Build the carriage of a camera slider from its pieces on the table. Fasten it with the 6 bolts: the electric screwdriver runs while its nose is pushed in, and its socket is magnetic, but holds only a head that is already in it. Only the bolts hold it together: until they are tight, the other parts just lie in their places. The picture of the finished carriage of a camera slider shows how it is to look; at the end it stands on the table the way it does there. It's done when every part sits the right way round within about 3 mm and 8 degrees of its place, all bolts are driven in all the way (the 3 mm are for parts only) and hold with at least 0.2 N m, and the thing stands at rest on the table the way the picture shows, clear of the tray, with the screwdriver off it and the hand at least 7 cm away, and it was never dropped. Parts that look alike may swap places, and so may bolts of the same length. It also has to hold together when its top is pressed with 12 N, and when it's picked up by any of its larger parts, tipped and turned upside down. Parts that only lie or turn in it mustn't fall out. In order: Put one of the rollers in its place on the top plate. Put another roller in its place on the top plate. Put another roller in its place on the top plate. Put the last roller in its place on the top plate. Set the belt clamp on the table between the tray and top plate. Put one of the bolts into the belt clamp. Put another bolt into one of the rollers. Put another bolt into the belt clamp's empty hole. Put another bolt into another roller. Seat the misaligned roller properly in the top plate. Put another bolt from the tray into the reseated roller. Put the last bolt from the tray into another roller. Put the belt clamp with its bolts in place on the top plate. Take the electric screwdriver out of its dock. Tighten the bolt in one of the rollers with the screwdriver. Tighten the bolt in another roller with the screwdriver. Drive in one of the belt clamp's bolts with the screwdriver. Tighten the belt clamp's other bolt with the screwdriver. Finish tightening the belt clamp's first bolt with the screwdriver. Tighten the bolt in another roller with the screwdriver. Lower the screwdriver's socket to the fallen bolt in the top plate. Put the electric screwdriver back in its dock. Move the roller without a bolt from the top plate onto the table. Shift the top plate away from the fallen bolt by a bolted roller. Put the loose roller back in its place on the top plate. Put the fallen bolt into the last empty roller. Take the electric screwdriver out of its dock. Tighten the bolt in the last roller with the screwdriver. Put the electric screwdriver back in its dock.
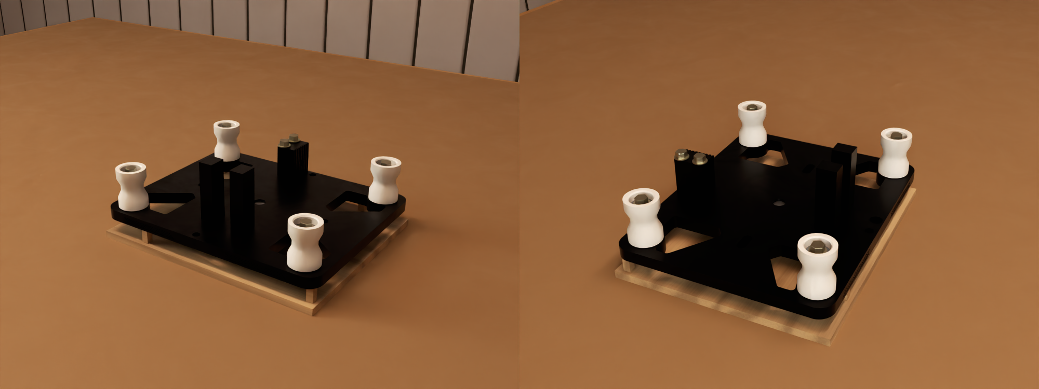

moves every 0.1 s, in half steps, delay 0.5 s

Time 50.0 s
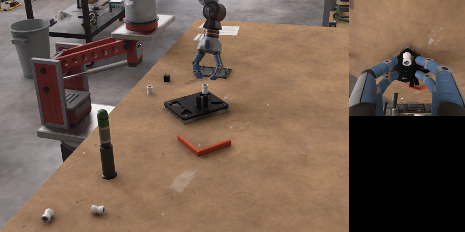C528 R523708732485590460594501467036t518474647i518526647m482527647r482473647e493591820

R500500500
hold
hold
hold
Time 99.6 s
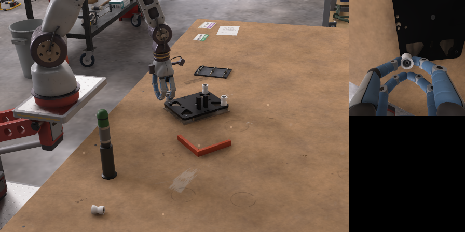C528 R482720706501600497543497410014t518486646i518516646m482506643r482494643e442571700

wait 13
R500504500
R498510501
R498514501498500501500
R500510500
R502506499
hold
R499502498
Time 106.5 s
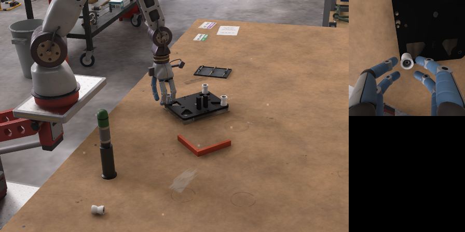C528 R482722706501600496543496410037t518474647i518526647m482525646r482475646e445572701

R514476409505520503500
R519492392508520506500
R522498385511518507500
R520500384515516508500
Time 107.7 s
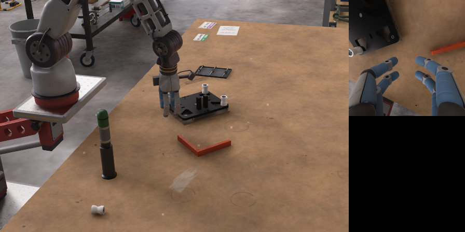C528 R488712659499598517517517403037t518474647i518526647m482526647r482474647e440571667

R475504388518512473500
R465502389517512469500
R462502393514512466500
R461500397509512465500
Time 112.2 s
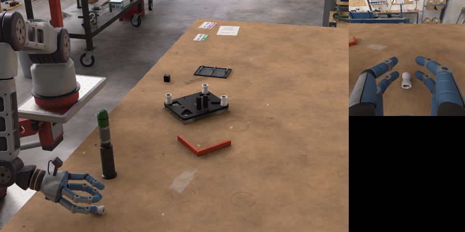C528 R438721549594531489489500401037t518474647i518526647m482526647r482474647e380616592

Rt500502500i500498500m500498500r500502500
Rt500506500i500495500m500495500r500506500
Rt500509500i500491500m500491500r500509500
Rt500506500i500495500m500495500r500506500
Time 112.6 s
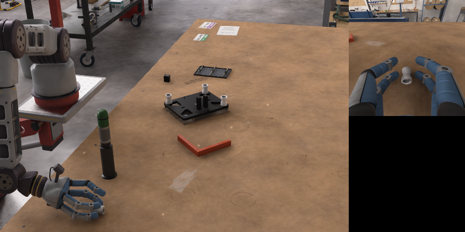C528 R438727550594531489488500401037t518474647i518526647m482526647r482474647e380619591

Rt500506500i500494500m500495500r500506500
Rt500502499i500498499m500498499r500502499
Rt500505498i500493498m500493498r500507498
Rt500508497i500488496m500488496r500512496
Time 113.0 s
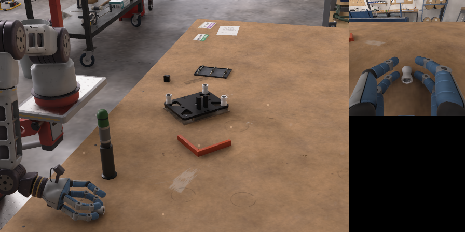C528 R438727550594531489488500401027t518479647i518522647m482522647r482478647e380619591

Rt500510496i500485494m500484494r500516494
Ri500489495
Rt500504499i500494498
Rt500501500i500498500m500486495r500513495
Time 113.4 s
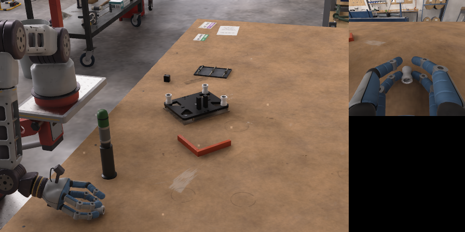C528 R438727550594531489488500401017t518484646i518517646m482517646r482483646e380619591

Rm500487495
Rt500493503i500509504m500499501r500501501
hold
Rm500498501
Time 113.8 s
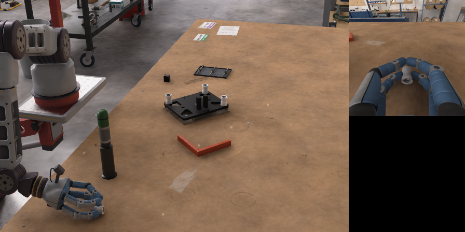C528 R438727550594531489488500401000t518492644i518506643m482516646r482484646e380619591

hold
Rm500496499r500503499
Rr500504499
hold
Rm500496498r500505498
Rm500495498
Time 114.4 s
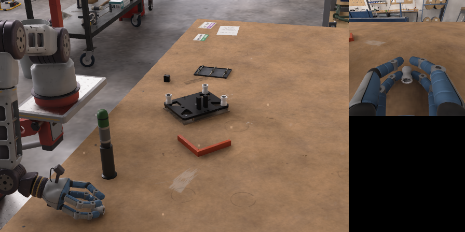C528 R438727550594531488488500401012t518486646i518514646m482517648r482483648e380619591

Rr500505498
Rr500505498
Rm500494498r500506498
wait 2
Rr500506498
Rm500493498r500507498
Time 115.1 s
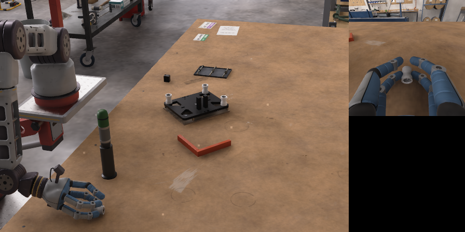C528 R438727550594531489488500401013t518485646i518514646m482516647r482484647e380619591

hold
hold
Rm500492498
Rr500508497
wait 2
R502496499t500502500i500498500m500495498r500504499
R501480497t500505500i500496500m500497499r500502499
R501458497498500501500m500498499r500501499
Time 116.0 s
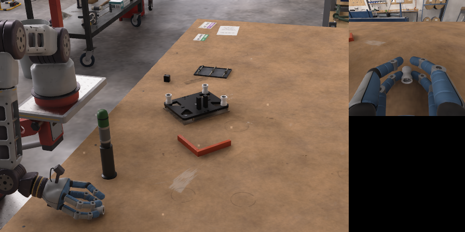C528 R438727550594531489488500401013t518485646i518514646m482516647r482484647e380619591

R500434500497500503500t500505500i500496500r500502499
R504416505499500504500t500505500i500496500r500501499
R512402517507502508500t500505500i500496500r500501500
R523400530515502514500t500504500i500496500m500498499
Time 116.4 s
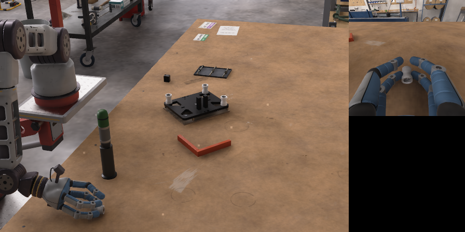C528 R438725550594531488488500401010t518487647i518513646m482516647r482483647e381618591

R537406547523500518500i500495500r500501500
R548422555527500518500t500503498i500496498m500494498r500506498
R560436564528500520500t500506496i500491495m500489496r500511496
R568448570530500521500t500510494i500486492m500484493r500517493
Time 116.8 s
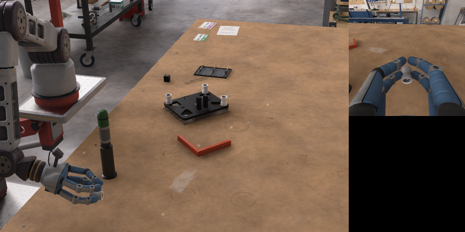C528 R439709551593534488487501401000t518494647i518509646m482516647r482482647e382603599

R570462578531498523500m500484494r500516494
R572474581529498524500t500509496m500485494
R572480583527498525500
R573484585528498526500
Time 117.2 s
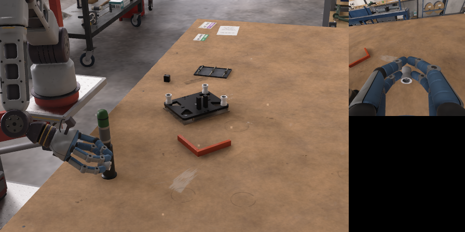C528 R448693562587548494485516402000t518495646i518507646m482515646r482483647e390583615

R570488588526498527500
R566490590524498528500
R560490590520500529500
R555490589518500530500
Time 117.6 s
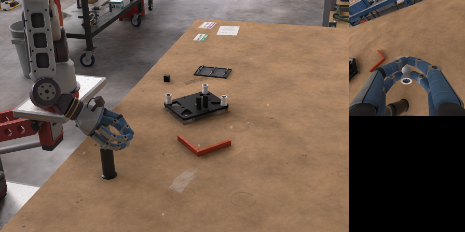C528 R463687579578562506481533407000t518495646i518506646m482514646r482484646e400573630

R554486592516500528500
R555486593514502529500
R552488598511504528500
R549490602511504528500
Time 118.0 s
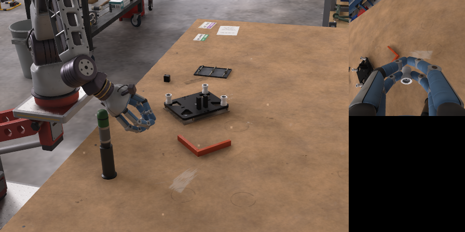C528 R476685597564575518474543414000t518495646i518506646m482514646r482484646e408567642

R543492602509504527500
R538490601507504527500
R535490602505504526500
R535490604503506527500
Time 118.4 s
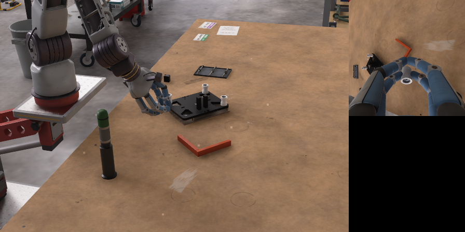C528 R487683617548584525463545418000t518495646i518506646m482514646r482484646e414564654

R531494606502506525500
R529504604503506527500
R528522602501508529500
R530542595500510532500
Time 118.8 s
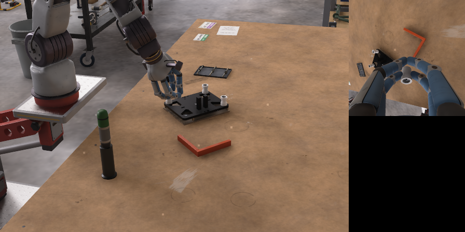C528 R495681638532591528453540422000t518495646i518506646m482514646r482484646e418562664

R528560583498512532500
R522576566496514533500
R516588547496516533500
R510592530496516531500
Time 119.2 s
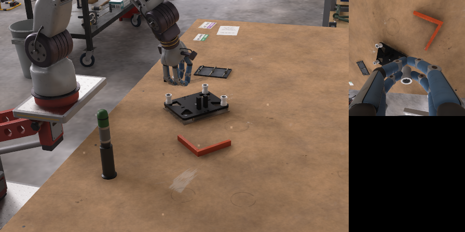C528 R500682660515595527442530424000t518495646i518506646m482514646r482484646e424562672

R504588513498512526500
R501580504498508520500
R499568498500506513500
R500556500501502508500
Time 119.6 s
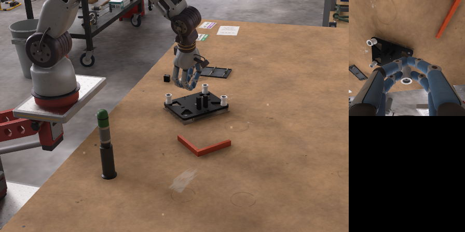C528 R505697674495597524430513430000t518495646i518506646m482514646r482484646e442571675

R499542498
R502530499
hold
R500504500
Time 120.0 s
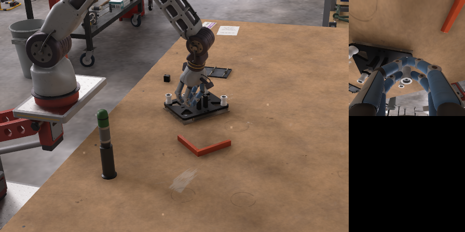C528 R505714676481595523424501435000t518495646i518506646m482514646r482484646e456582674

hold
hold
hold
hold
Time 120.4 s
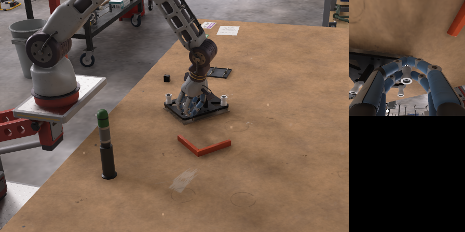C528 R505721676480595524424500435000t518495646i518506646m482514646r482484646e460587673

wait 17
R500502500
R499510503497500497500
R499516503496500495500
R499516504497500497500
R499514503
hold
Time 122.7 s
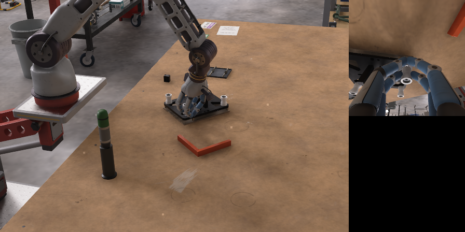C528 R505721676480595524424500435000t518495646i518506646m482514646r482484646e460586673

hold
hold
hold
hold
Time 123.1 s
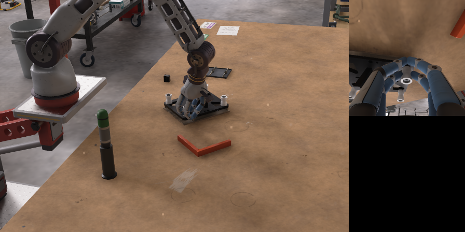C528 R505724677482596522424500435000t518495646i518506646m482514646r482484646e461587674

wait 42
R498504501
hold
hold
hold
hold
hold
hold
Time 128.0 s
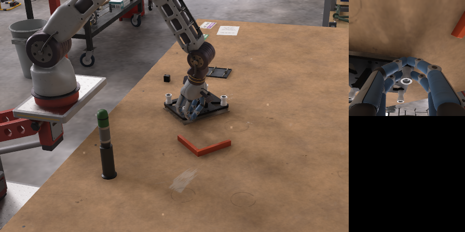C528 R504724677482596522424501435000t518495646i518506646m482514646r482484646e461587674

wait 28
Rt500507496i500489494m500487495r500513495
Rt500496499i500500498m500496498r500505498
Rt500484501i500514501m500507500r500494500
Rt500481501i500520502m500512501r500490501
Rt500483501i500518502m500513501r500489501
Rm500509501r500493501
Rm500503500r500497500
hold
R502492499i500501500
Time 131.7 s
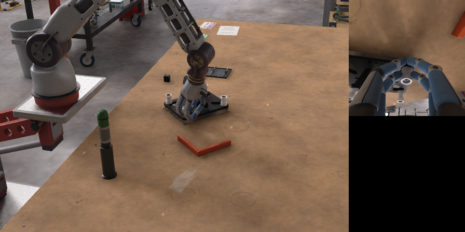C528 R504724677482596522424501435009t518487646i518512645m482517646r482482646e461587674

R501476497
R499454504
R492436520500498500500
R481436544501492502500
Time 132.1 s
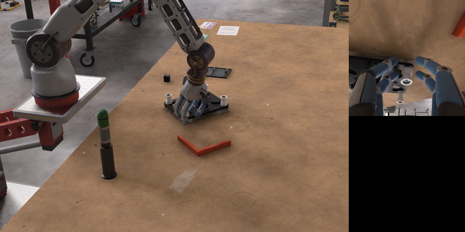C528 R504724677482596522424500435036t518474646i518526647m482527647r482473647e461587674

R472452573503484503500
R466472594504478505500t500502500i500498500m500497500r500503500
R463484603504478507500t500503500i500495499m500496499r500505499
R460490606503478508500t500507498i500489497m500490497r500510497
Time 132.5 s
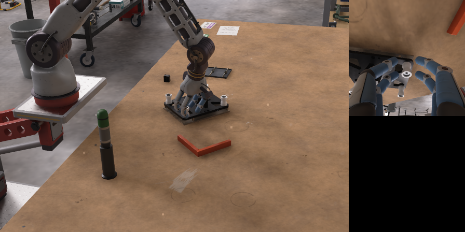C528 R504716678482596522424501435036t518474646i518526647m482527646r482473647e457582675

R461494608504478507500t500510497i500484495m500485496r500515495
R459494611504478507500t500499501i500502501m500501501r500498501
R461494608504478505500
R461494608504478505500t500494502r500491503
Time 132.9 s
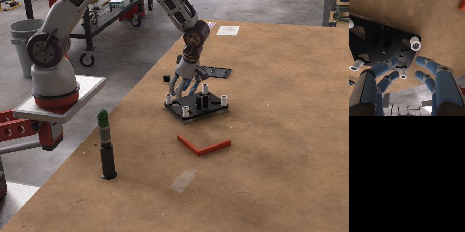C528 R497709696476595521434500425033t518475646i518525647m482525646r482475647e451576686

R461498604504478507500
R461504604504478507500
R461514604504478507500
R465526596504480505500
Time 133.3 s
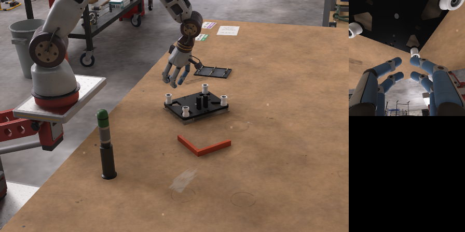C528 R489707718469593518447499415025t518478646i518520646m482520646r482480646e449575698

R474544579503484503500
R482554554503490503500
R493556528
R497544509
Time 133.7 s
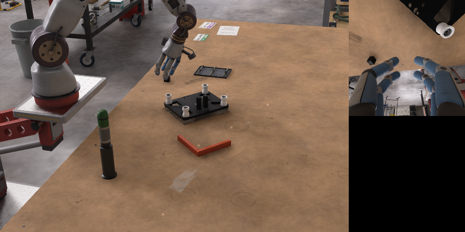C528 R480708740463592514461498408031t518476647i518524647m482523646r482476647e448577711

R499524503502500499500
hold
hold
hold
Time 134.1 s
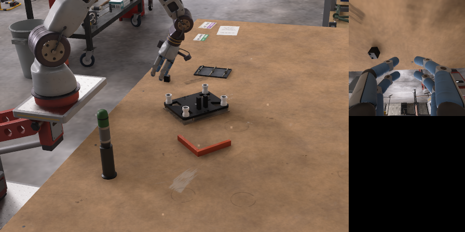C528 R476718752459590512469499405031t518476647i518524647m482523646r482476647e452584721

hold
hold
hold
hold
hold
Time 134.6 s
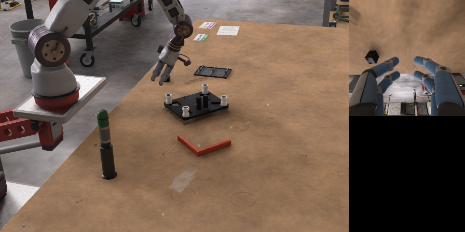C528 R476721752459590513469500405031t518476647i518524647m482523646r482476647e454585722

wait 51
R501498502
R508486510499500498500
R514476523498500494500
R518476540494500481500
R522484552490500470500
R521490556488500464500
R525496555488500464500
R525502555488500464500
R525512551490500465500
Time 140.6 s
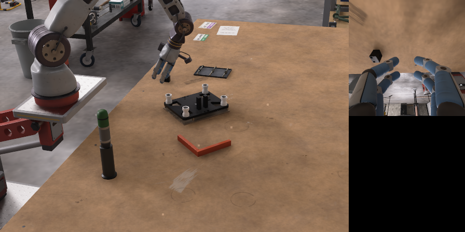C528 R478718755462592512469499405031t518476647i518524647m482523646r482476647e450583723

R518526536494500477500
R511534520
R506524506499500496500
hold
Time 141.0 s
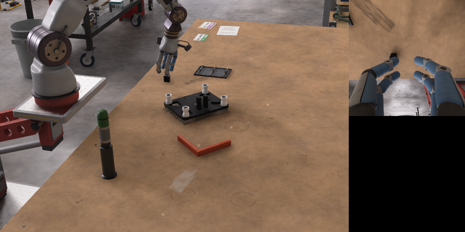C528 R484716766486599504469499405031t518476647i518524647m482523646r482476647e443581731

hold
hold
hold
hold
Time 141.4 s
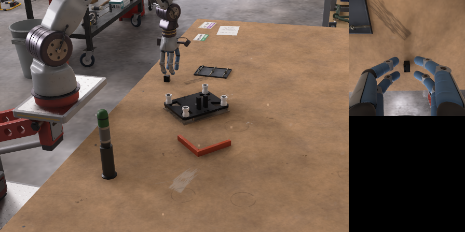C528 R487722773499600500469500405031t518476647i518524647m482523646r482476647e443584736

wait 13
R500504500
R500518500
R499530498501498502500
R499532498
R499526496
R499516498
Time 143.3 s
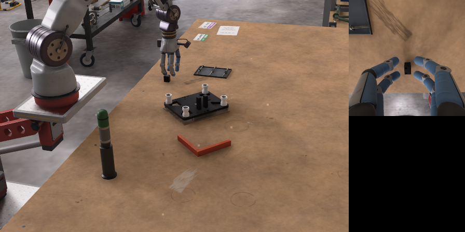C528 R487722773500600500469500405031t518476647i518524647m482523646r482476647e443584736

hold
hold
Rt500502500i500497500m500498500r500502500
Rt500505500i500495500m500495500r500505500
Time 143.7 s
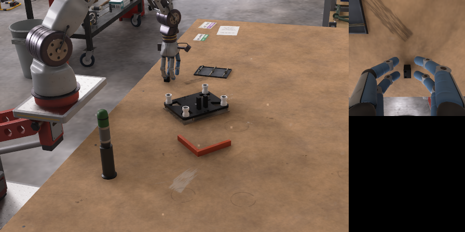C528 R487727773499600500470500405031t518476647i518524647m482523646r482476647e446588738

Ri500495500
Rt500505500i500494500m500495500r500505500
Rt500505500i500494500m500495500r500505500
Rt500505500m500495500r500505500
Rt500502499i500496498m500497499r500504499
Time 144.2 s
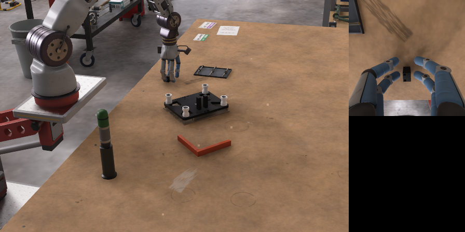C528 R487729772499600500470500405029t518477647i518523647m482523646r482477646e446588738

Rt500505498i500491497m500492497r500509497
Rt500507497i500489495m500489495r500512495
Rm500489496r500511496
Ri500495498
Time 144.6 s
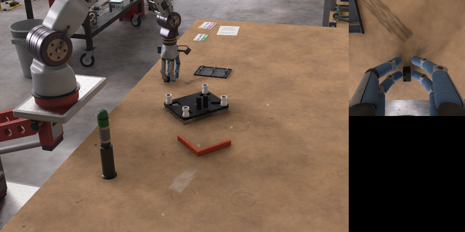C528 R487729772499600500470500405016t518484647i518516647m482517646r482483647e446588738

Rt500494503i500509504m500500501r500500501
Rt500495503i500509504r500501501
Rm500499501
hold
